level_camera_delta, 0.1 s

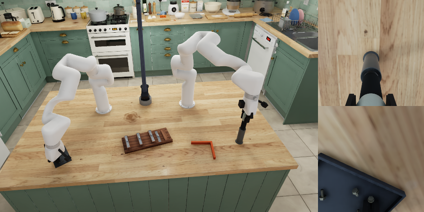R -634 997 840, -20 97 9, -42 0 -91, 2. L 483 824 980, 0 100 0, 8 0 -100, 34. Camera 1028, -2 60 80, 100 3 0

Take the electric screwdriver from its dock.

R500490500500500500499 L500488500500500500466
